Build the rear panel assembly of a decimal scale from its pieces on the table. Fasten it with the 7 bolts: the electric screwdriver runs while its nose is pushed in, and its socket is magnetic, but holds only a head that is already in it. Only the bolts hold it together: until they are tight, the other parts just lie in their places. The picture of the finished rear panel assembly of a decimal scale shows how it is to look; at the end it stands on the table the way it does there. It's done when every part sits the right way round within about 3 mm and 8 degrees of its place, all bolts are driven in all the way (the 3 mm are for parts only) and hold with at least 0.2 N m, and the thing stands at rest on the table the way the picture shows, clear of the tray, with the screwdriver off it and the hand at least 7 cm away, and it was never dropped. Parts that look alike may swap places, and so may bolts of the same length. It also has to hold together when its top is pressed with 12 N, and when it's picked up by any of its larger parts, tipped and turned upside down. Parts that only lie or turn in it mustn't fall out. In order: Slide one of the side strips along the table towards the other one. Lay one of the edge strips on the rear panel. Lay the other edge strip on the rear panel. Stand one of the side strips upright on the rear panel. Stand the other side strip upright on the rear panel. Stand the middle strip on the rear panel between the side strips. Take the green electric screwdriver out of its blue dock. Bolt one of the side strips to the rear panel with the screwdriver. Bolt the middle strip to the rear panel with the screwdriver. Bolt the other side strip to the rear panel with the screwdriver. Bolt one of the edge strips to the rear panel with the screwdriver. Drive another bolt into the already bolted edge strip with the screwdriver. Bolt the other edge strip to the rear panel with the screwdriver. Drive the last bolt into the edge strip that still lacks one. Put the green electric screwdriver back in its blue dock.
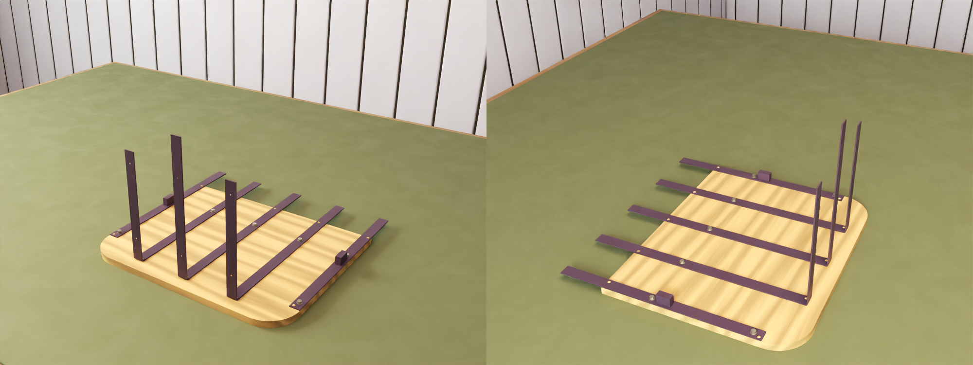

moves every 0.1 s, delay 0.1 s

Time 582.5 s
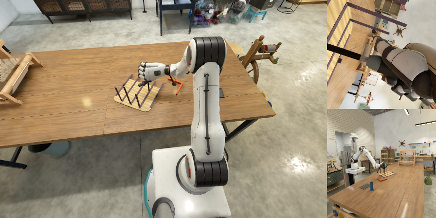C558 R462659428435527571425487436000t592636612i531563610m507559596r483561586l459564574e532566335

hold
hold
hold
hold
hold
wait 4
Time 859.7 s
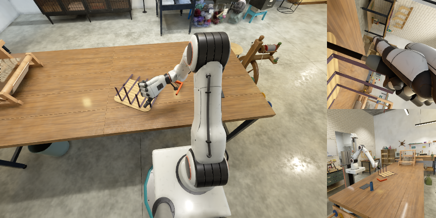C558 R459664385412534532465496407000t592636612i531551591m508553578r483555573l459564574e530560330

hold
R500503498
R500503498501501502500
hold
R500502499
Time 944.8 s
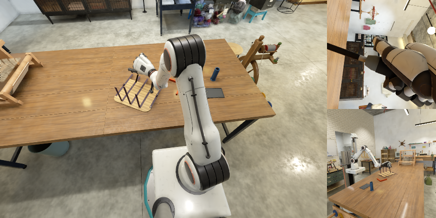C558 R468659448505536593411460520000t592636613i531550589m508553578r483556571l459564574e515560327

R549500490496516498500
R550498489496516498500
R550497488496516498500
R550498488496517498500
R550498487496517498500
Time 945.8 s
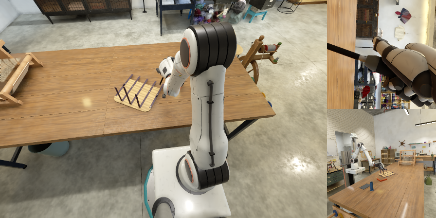C558 R524659433554546570435469570000t592636613i531550589m508553578r483556571l459564574e524547314

R548499485496518499500
R549499484496518499500
R548499484496517498500
R548499485496517498500
R548499485496518499500
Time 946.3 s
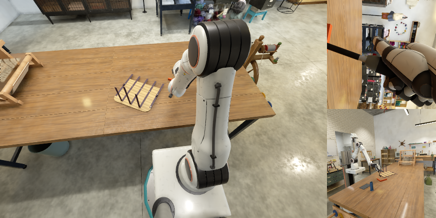C558 R551660424574548547459476588000t592636613i531550589m508553578r483556571l459564574e528545311

R549498484496518499500
R549497484495518498500
R548497484495518498500
R547496485496519499500
R548495485496519498500
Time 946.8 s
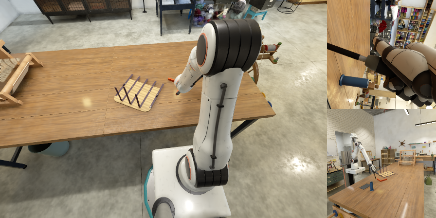C558 R578660414586549517490484598000t592636613i531550589m508553578r483556571l459564574e532544310

R549495486496519498500
R549497485496519498500
R546498486496518499500
R543499488496517499500
R532505491497513499500
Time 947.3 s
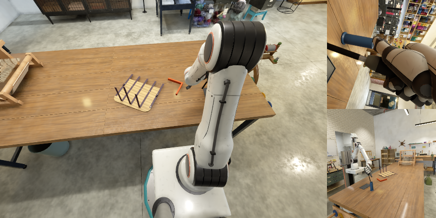C558 R603659404587547484522492597000t592636613i531550589m508553578r483556571l459564574e538547315

R522510493498509499500
R510512496500504499500
R503511498
R500507499
hold
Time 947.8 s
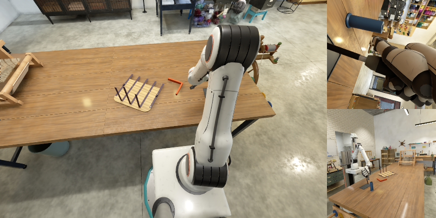C558 R609665402586545476530493595000t592636613i531550589m508553578r483556571l459564574e540552321

hold
hold
hold
hold
hold
hold
hold
hold
hold
R499499499501500501500
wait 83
R501499499
R501501498
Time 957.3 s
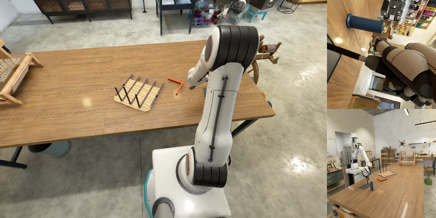C558 R609665402586545477530492595000t592636613i531550589m508553578r483556571l459564574e540552321

R501503498
R501503499
R501503499
R500503499
R500502499
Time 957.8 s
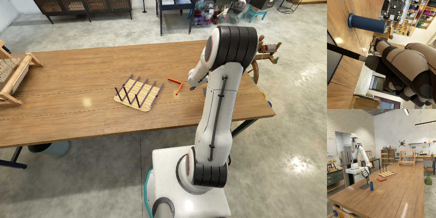C558 R610667401586545477530492595000t592636613i531550589m508553578r483556571l459564574e540553322

R500501500500498501500
R502501500500495500500
R503500500500491500500
R503500501500487500500
R503500502500485499500
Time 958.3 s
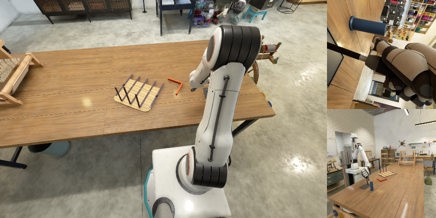C558 R610667403587546485521492598000t592636613i531550589m508553578r483556571l459564574e542551319

R502500502500483499500
R501500502500482500500
R501500502500482500500
R500500503500482500500
R499500503500483500500
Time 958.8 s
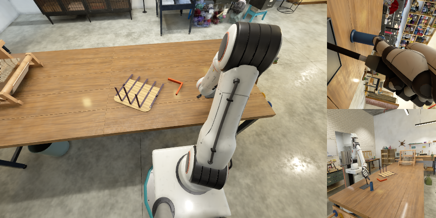C558 R611667407588546513490492599000t592636613i531550589m508553578r483556571l459564574e547547313

R498500502500484500500
R496500501500486500500r500501498
R494500500500491500500
R493500500500495500500
R494499500
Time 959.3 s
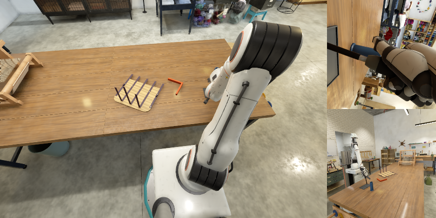C558 R608667409583546532468492594000t592636613i531550589m508553578r483556570l459564574e550546310

R497498500
R499495500
R503495500501500502500
R509499500500501506500
R516505500500501512500
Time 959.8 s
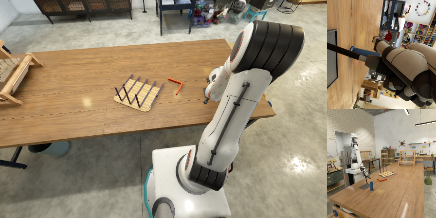C558 R608667409582548533467491594000t592636613i531550589m508553578r483556570l459564574e551545309

R520511500500500517500
R521515498499500519500
R520516498499501520500
R520518498499501520500
R518519498500501520500
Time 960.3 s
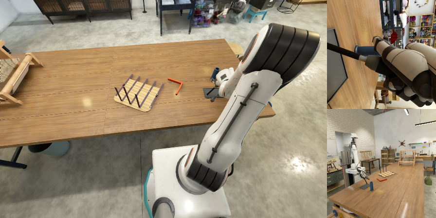C558 R618676409564571531473483595000t592636613i531550589m508553578r483556570l459564574e561548308

R516521498500501520500
R515521499500501520500
R514523498500501520500
R512524497500501520500
R510523496500501520500
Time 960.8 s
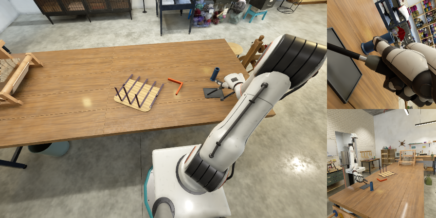C558 R625690409535589529483475595000t592636613i531550589m508553578r483556570l459564574e574557312

R508524496500501520500
R505522496500501518500
R503519497500501515500
R501511498501501510500
R500504498501501505500
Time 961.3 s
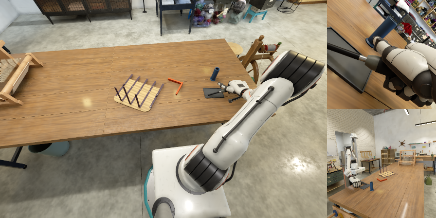C558 R627702407506596529493472596000t592636613i531550589m508553578r483556570l459564574e585568314

R499499499
hold
hold
hold
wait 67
R497499499
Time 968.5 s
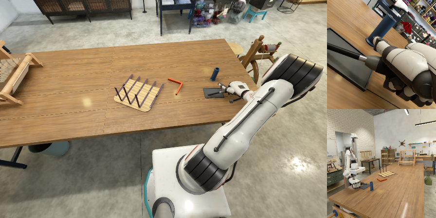C558 R627703407504595529494471595000t592636613i531550589m508553578r483556570l459564574e586568314

R494501500
R493501500
R494499500
R496498499
R496498499
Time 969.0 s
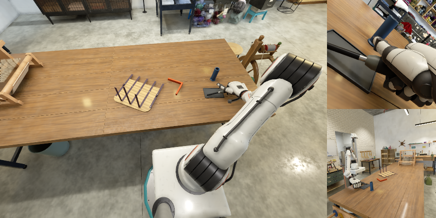C558 R624704407504596529494471595000t592636613i531550589m508553578r483556570l459564574e585568315

R497499499
R497500499
hold
hold
R499498499
R501497499
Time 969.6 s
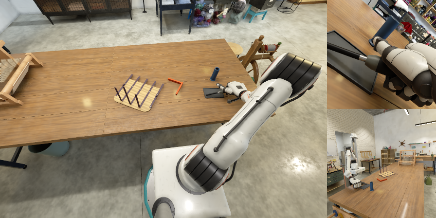C558 R623704407503596529494471596000t592636613i531550589m508553578r483556570l459564574e585568315

R503496499
R504496499500500499500
R504496499
R504496499
hold
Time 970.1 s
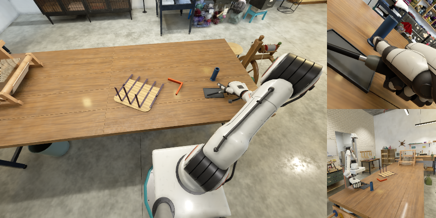C558 R626703407504596529494471596000t592636613i531550589m508553578r483556570l459564574e585568314

hold
hold
hold
hold
hold
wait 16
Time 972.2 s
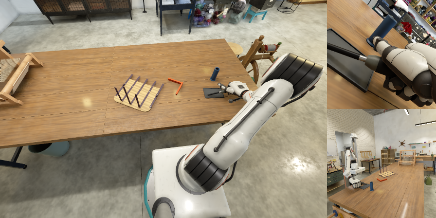C558 R626703407505596529494471596000t592636613i531550589m508553578r483556570l459564574e585568314

hold
hold
hold
hold
hold
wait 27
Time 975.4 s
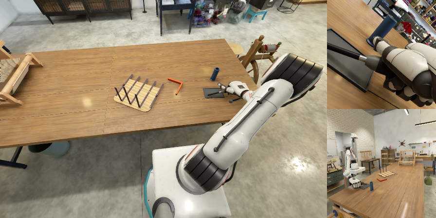C558 R626703407505596529494471596000t592636613i531550589m508553578r483556570l459564574e585568314

hold
hold
hold
hold
hold
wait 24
